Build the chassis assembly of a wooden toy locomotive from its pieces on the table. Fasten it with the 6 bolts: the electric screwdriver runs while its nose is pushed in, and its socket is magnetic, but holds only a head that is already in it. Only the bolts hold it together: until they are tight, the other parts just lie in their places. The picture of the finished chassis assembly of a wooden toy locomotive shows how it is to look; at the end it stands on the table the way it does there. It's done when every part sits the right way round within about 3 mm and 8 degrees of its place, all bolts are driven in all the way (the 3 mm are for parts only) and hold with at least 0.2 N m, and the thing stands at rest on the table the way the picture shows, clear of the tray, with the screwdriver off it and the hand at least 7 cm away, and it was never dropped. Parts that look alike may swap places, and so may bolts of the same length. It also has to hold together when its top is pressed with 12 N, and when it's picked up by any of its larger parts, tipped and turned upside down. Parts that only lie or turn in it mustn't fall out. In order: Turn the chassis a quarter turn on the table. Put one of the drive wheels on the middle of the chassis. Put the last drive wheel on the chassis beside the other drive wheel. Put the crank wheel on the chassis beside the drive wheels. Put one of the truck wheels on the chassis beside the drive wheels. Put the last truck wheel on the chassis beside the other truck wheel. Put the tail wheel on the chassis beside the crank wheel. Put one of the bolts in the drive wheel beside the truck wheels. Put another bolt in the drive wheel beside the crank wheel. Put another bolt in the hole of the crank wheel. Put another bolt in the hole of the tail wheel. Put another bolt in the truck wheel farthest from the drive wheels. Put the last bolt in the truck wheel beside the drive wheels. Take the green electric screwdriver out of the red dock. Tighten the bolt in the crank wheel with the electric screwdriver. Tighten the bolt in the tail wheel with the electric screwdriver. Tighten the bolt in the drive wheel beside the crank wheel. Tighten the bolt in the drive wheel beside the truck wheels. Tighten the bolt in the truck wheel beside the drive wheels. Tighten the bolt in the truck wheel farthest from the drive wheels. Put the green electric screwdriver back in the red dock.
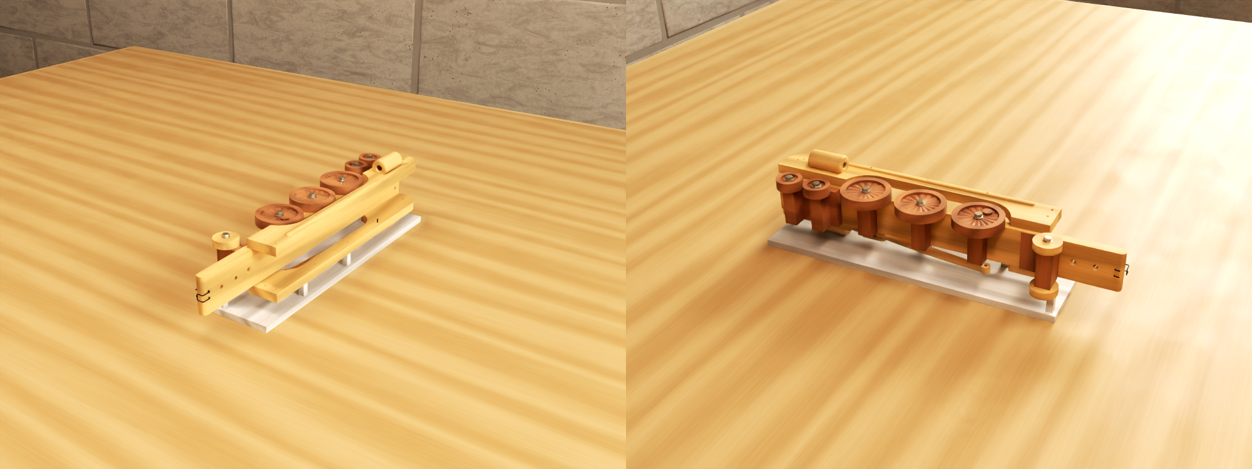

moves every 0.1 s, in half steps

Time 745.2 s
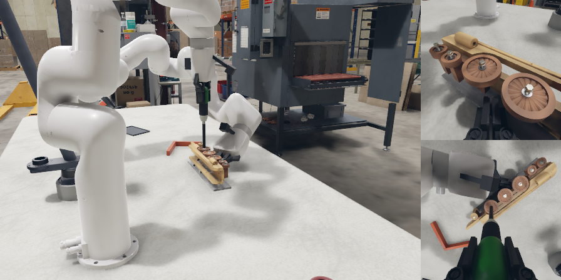C517 R495553531500600500466500406033e457476432 L506607515452541423415500553003e452521590

hold
hold
hold
R500516497
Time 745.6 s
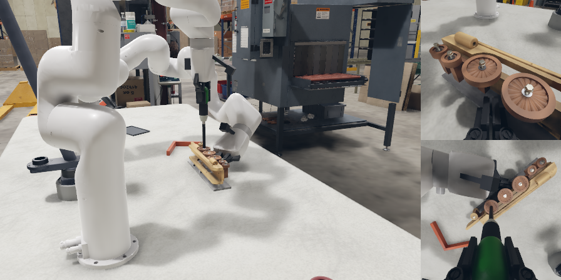C517 R495553531501600500466500406033e457476432 L506607515452541423415500553003e452521590

hold
hold
R498516496
hold
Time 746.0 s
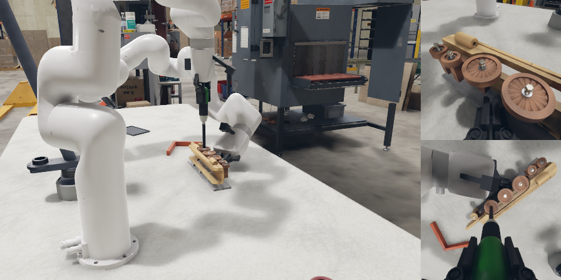C517 R495554531501600500466500406033e457476432 L506607515452541423415500553003e452521590

hold
hold
hold
R498516496
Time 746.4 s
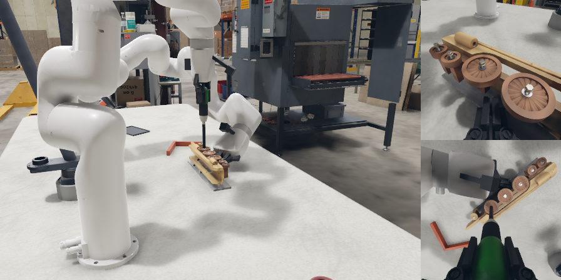C517 R495554531501600500466500406033e457476432 L506607515452541423415500553003e452521590

hold
hold
hold
R500516497
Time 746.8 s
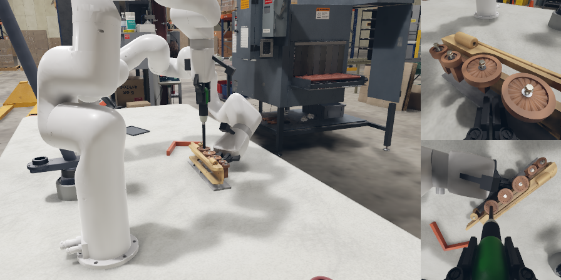C517 R495554531501600500466500406033e457476432 L506607515452541423415500553003e452521590

hold
hold
R498516496500500500500
hold
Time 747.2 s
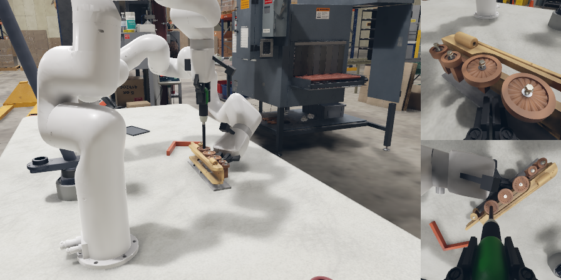C517 R495554531501600500467500406033e457476432 L506607515452541423415500553003e452521590

hold
hold
hold
Re511502498
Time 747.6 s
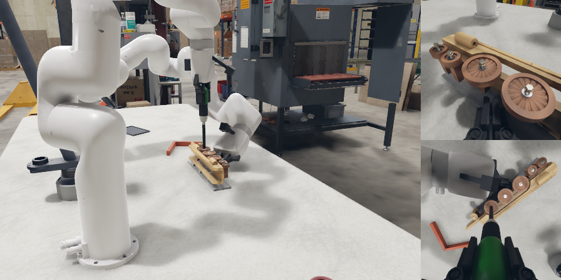C517 R495554531501600500466500406033e457476432 L506607515452541423415500553003e452521590

hold
hold
hold
hold
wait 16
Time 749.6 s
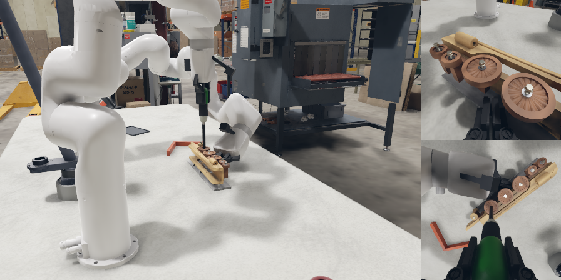C517 R495554531501600500466500406033e458476432 L506607515452541423415500553003e452521590

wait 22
R500514497
R500512497
R500506497
R500498497
R500488497
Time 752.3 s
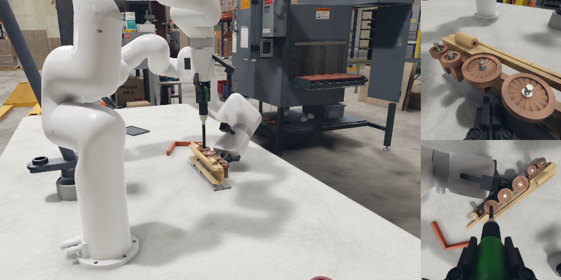C517 R495553531501600500466501406033e458476432 L506607515452541423415500553003e452521590

R500478497
R498466506
R497460518
R491474533
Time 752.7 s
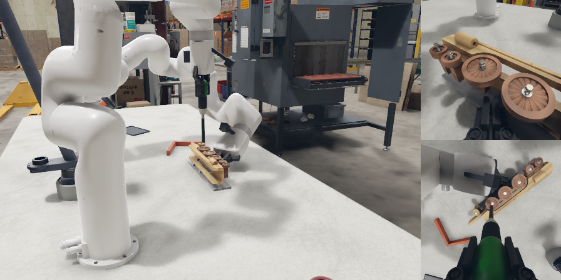C517 R495547533501600500466500406033e458476432 L506607515452541423415500553003e452521590

R488484546
R486492552
R486496552
R490498540
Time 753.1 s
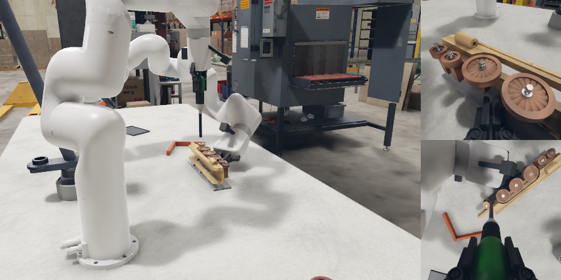C517 R492546543501600499466500406033e461480440 L506607515452541423415500553003e452521590

R494498528
hold
hold
R502498501
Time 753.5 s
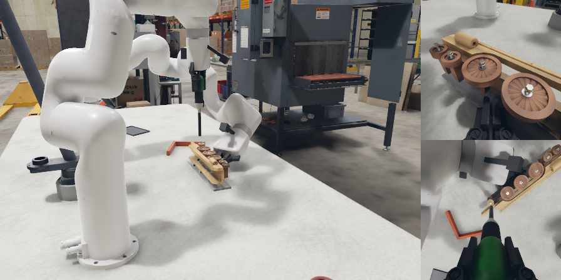C517 R491546546501600500466500406033e462482443 L506607515452541423415500553003e452521590

hold
hold
hold
hold
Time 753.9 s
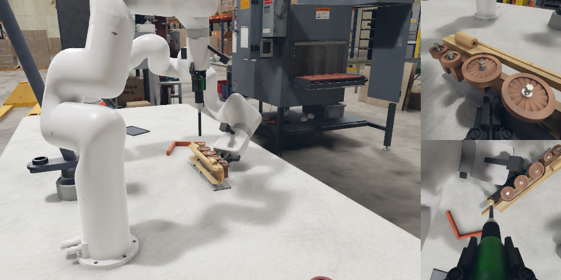C517 R492546546501600500466500406033e462482443 L506607515452541423415500553003e452521590

hold
hold
hold
hold
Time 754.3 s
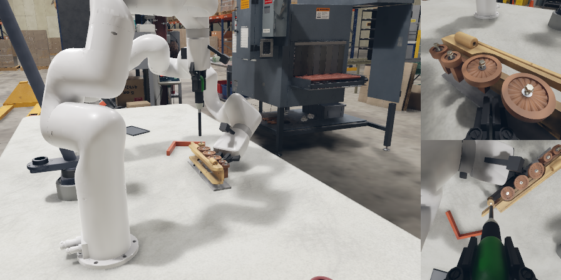C517 R492546546501600500466500406033e462482443 L506607515452541423415500553003e452521590

hold
hold
hold
hold
